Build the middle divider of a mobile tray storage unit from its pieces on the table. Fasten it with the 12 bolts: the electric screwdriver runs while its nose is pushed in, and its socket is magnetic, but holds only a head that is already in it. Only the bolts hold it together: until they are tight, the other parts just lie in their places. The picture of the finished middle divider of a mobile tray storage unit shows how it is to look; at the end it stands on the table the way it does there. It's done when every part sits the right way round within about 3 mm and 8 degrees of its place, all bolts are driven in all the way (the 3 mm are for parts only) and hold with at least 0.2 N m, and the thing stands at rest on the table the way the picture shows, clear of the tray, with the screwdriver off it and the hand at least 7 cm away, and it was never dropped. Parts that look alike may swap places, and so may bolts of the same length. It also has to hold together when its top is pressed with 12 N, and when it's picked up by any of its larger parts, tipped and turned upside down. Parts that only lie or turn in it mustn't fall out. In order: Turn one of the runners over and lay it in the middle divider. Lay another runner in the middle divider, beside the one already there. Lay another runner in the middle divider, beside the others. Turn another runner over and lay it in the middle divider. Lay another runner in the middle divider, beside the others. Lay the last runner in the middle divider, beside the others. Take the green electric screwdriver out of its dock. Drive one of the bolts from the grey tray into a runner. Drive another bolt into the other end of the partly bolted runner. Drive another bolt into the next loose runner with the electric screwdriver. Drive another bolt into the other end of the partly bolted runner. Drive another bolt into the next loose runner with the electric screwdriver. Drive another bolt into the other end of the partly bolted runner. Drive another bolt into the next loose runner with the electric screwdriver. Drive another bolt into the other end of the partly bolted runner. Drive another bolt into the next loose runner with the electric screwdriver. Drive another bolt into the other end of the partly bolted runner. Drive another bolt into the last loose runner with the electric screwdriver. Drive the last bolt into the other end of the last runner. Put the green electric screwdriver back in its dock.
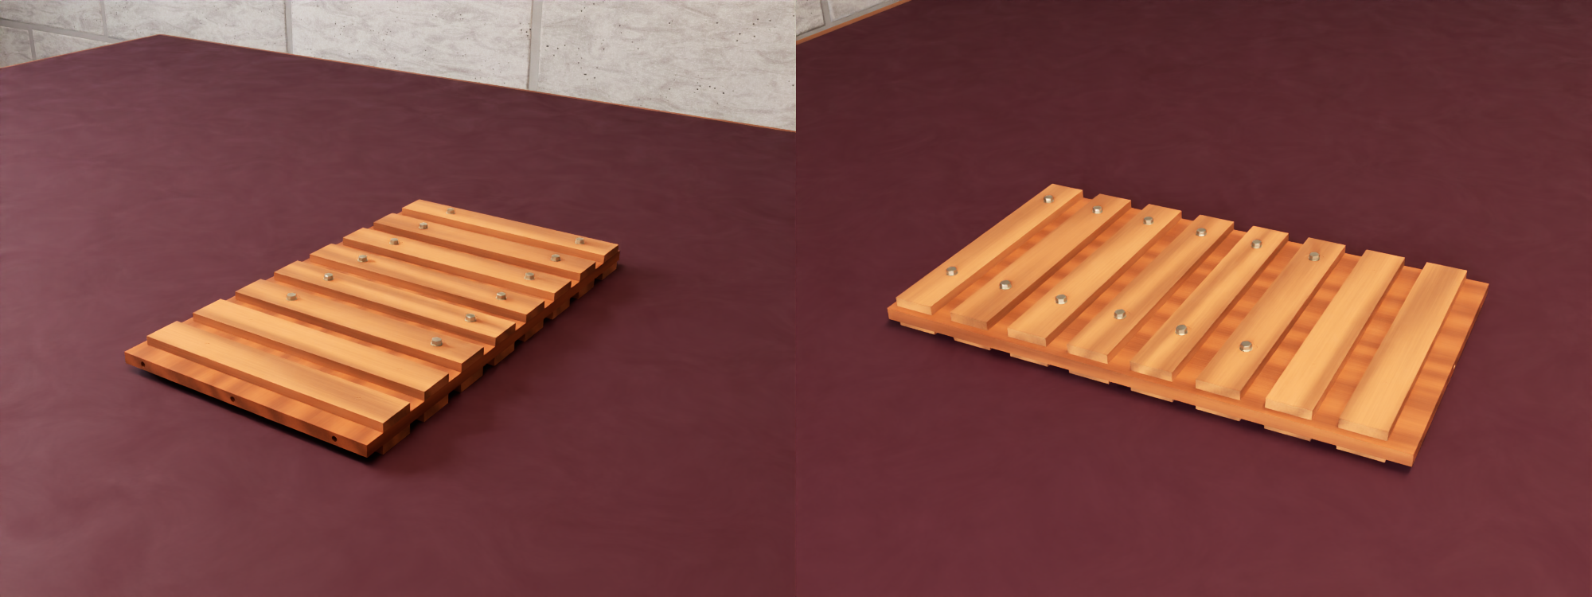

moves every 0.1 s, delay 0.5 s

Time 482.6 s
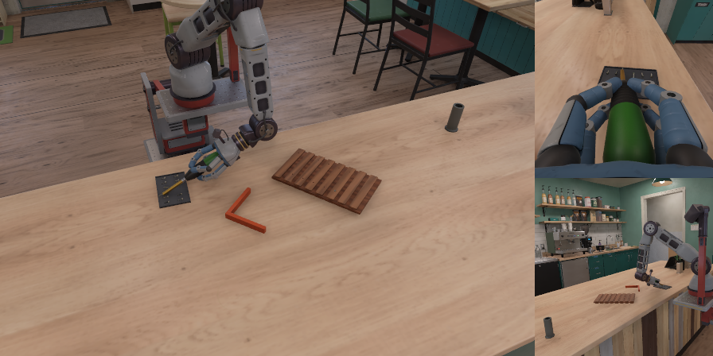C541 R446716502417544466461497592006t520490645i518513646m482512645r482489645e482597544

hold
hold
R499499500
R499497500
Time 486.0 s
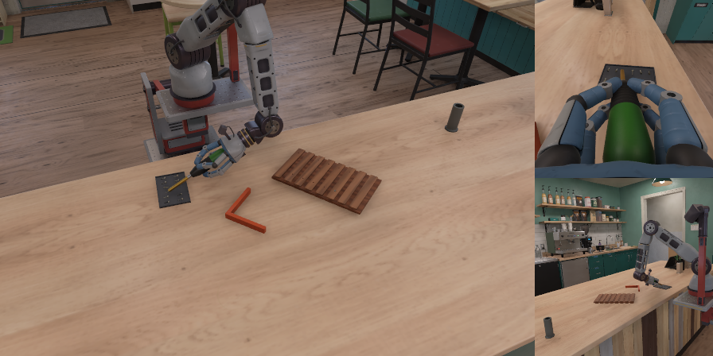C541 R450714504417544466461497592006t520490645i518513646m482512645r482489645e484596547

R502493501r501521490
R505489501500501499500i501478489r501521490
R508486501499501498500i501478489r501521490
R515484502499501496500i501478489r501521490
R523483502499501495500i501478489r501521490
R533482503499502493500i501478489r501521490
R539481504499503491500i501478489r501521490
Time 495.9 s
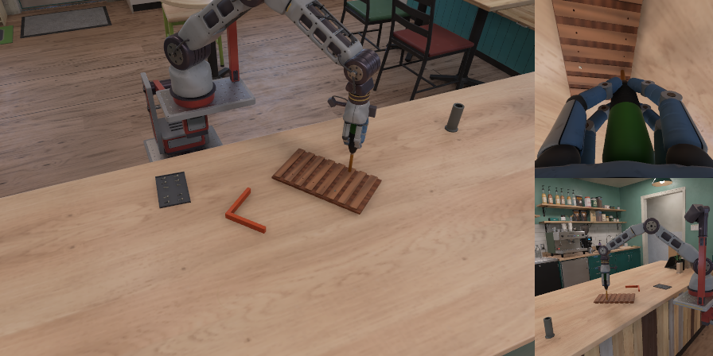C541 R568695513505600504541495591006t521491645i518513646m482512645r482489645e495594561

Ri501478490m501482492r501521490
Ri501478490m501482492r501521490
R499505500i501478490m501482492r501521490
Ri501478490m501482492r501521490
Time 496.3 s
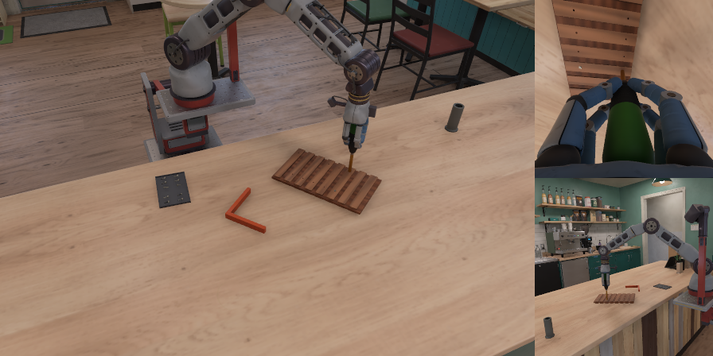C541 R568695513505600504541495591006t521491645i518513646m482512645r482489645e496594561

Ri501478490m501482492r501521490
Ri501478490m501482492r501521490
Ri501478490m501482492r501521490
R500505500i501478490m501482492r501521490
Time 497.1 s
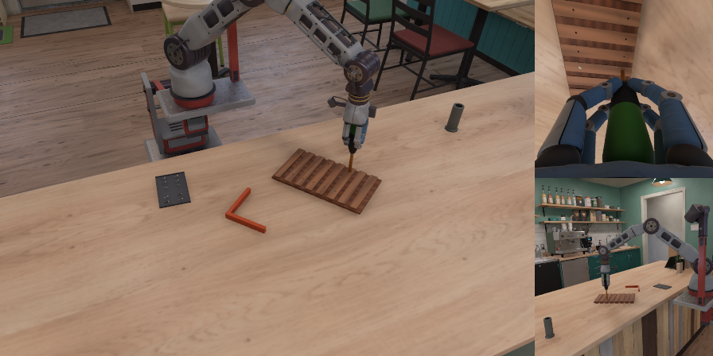C541 R568695513505600503541495591006t521491645i518513646m482512645r482489645e496594561

Ri501478489m501481491r501520490
Ri501478489m501481491r501520490
Ri501478489m501481491r501520490
Ri501478489m501481491r501520490
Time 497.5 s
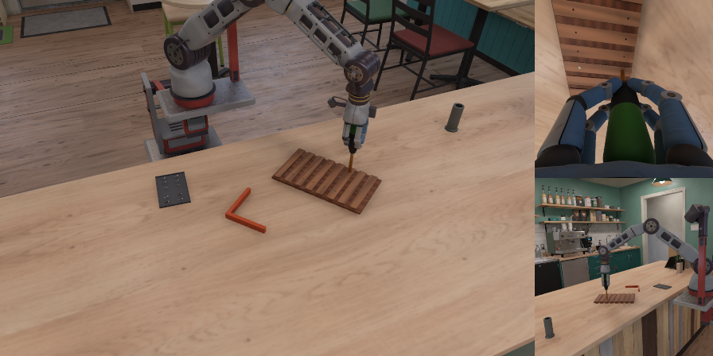C541 R568695513505600504541495591006t520491645i518513646m482512645r482489645e496594561

Ri501478489m501481491r501520490
Ri501478489m501481491r501520490
Ri501478489m501481491r501520490
Ri501478489m501481491r501520490
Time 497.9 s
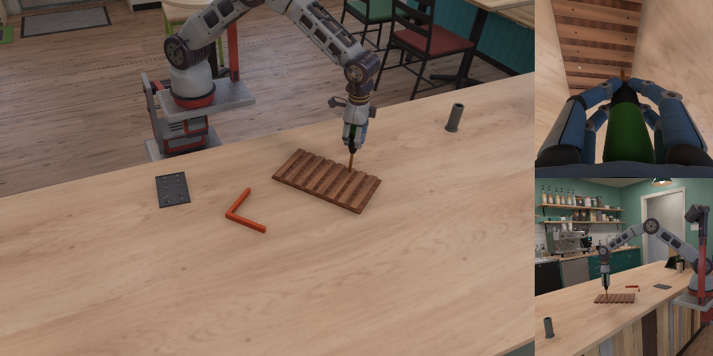C541 R568695513505600504541495591006t520491644i518513646m482512645r482489645e496594561

Ri501478489m501481491r501520490
Ri501478489m501481491r501520490
Ri501478489m501481491r501520490
Ri501478489m501481491r501520490
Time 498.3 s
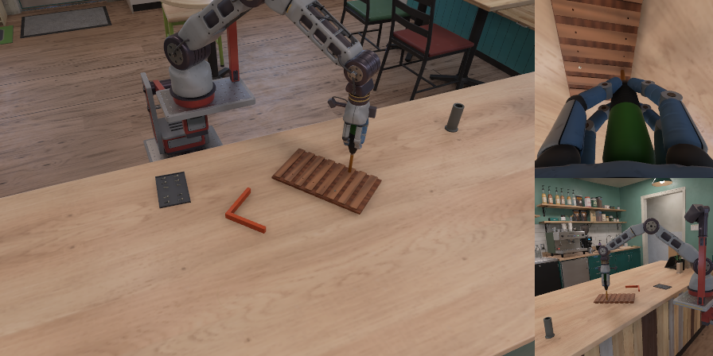C541 R568695513505600504541495591006t520491644i518513646m482512645r482489645e496594561

Ri501478489m501481491r501520490
Ri501478489m501481491r501520490
Ri501478489m501481491r501520490
Ri501478489m501481491r501520490
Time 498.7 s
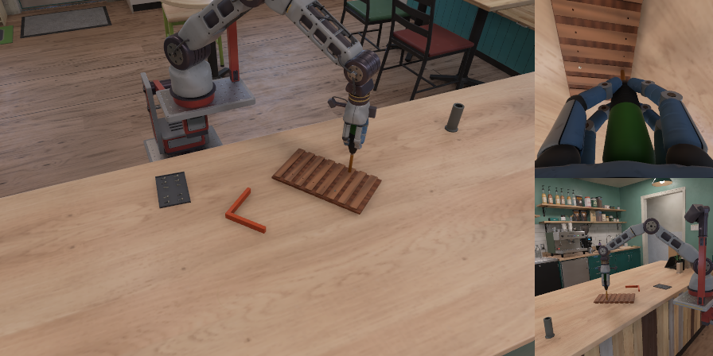C541 R568695513505600504541495591006t520491644i518513646m482512645r482489645e496594561

Ri501478489m501481491r501520490
Rt497512494i501478489m501481491r501520490
Ri501478489m501481491r501520490
Ri501478489m501481491r501520490
Ri501478489m501481491r501520490
R499503500i501478489m501481491r501520490
R499499500i501478489m501481491r501520490
R496497499501500498500i501478489m501481491r501520490
R489500497503500492500i501478489m501481491r501520490
R482502495504500486500i501478489m501481491r501520490
R479503494505500483500i501478489m501481491r501520490
R479504493506500483500i501478489m501481491r501520490
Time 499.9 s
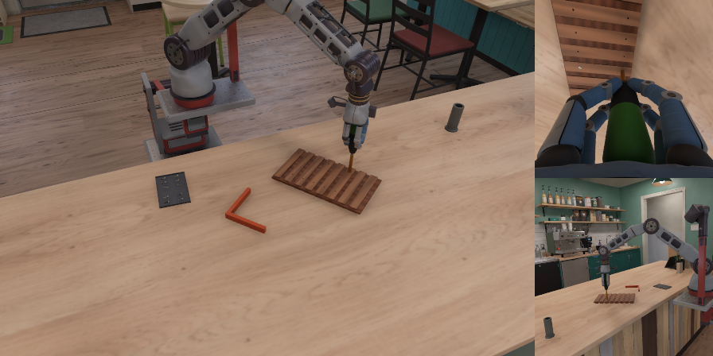C541 R568695513505600503541495591006t520490645i518513646m482512645r482489645e496594561

R479505493506500483500i501478489m501481491r501520490
R481504493505500485500i501478489m501481491r501520490
R485501495504500488500i501478489m501481491r501520490
R488496496503501491500i501478489m501481491r501520490
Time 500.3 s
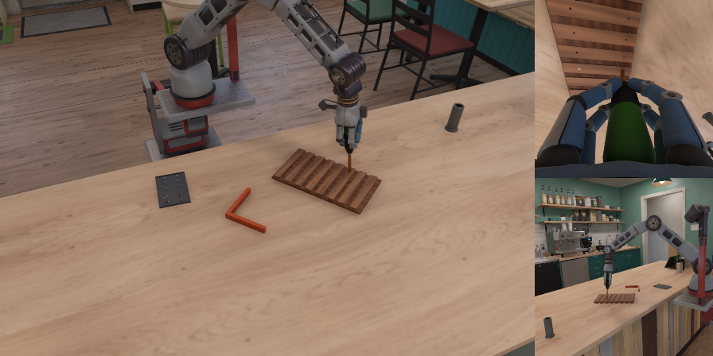C541 R563695512519598508539485591006t520490645i518513646m482512645r482489645e490590560

R489491497502502495500i501478489m501481491r501520490
R485489498502504499500i501478489m501481491r501520490
R479490497503505500500i501478489m501481491r501520490
R471492496505507499500i501478489m501481491r501520490
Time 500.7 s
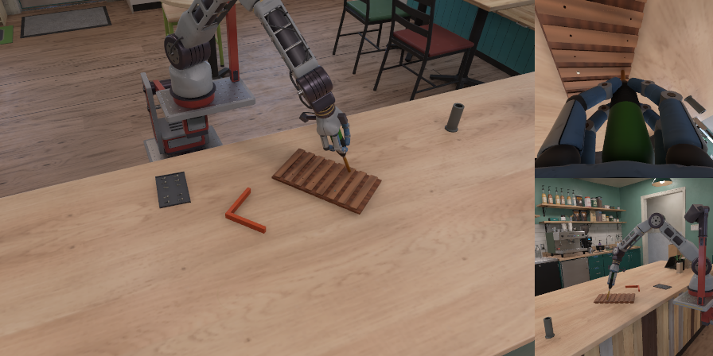C541 R556696509540590515534470589006t520490645i518513646m482512645r482489645e480585556

R463494495507510499500i501478489m501481491r501520490
R456495495508513499500i501478489m501481491r501521490
R451498494510515500500i501478489m501481491r501521490
R448499493512516499500i501478489m501481491r501520490
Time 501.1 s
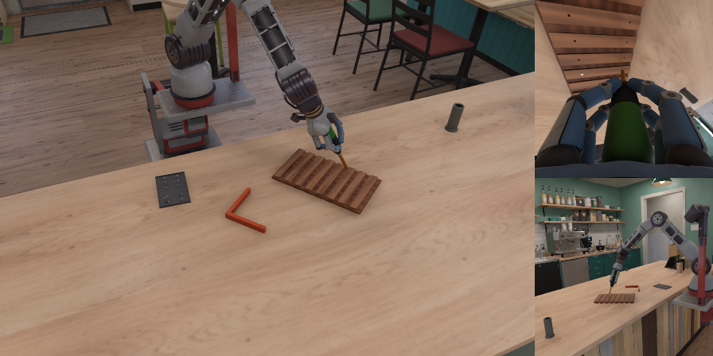C541 R550693508546587516536464586006t520490645i518513646m482512645r482489645e474582556

R448501493513517499500i501478489m501481491r501521489
R448502493513517499500i501478489m501481491r501521489
R448503493514518500500i501478489m501481491r501521489
R447503492516519500500i501478489m501481491r501521489
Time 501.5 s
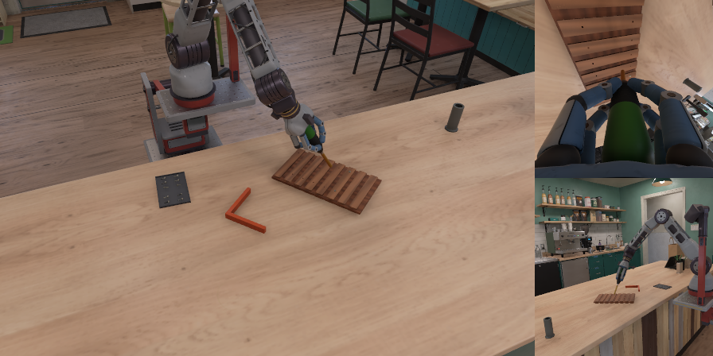C541 R534691506551584517548455575006t520490645i518513646m482512645r482489645e465578556

R447504492517519499500i501478489m501481491r501521489
R448505492517518499500i501478489m501481491r501521489
R449505492518518500500i501478489m501481491r501521489
R449506492518519500500i501478489m501482491r501521489
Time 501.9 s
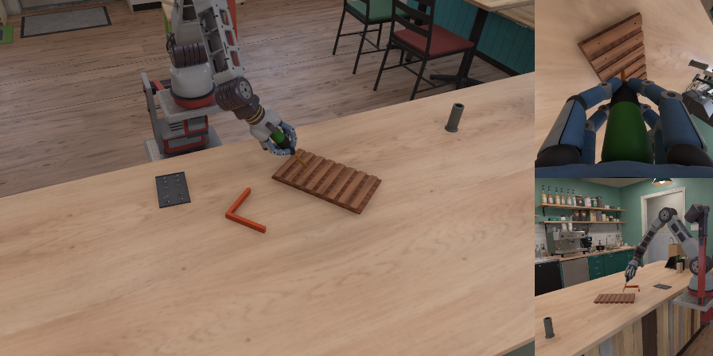C541 R512692503557580520563442551006t520490645i518513646m482512645r482489645e454575553

R448507493519519500500i501478489m501482491r501521489
R448508494520518500500i501478489m501482491r501521489
R449508493520517500500i501478490m501482492r501521490
R450508493520517500500i501478490m501482492r501521490
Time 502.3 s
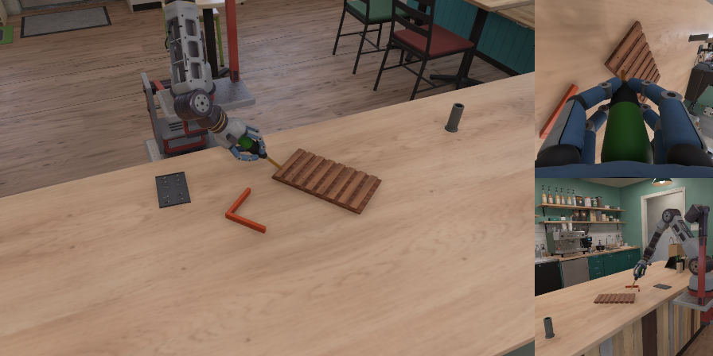C541 R490693500564574522572433516006t520490645i518513646m482512645r482489645e442576548

R449508494520516501500i501479490m501482492r501521490
R449508494521515501500i501479489m501482491r501521489
R449509494521515500500t498513493i501479489m501482491r501521489
R449510494520514500500i501479489m501482491r501521489
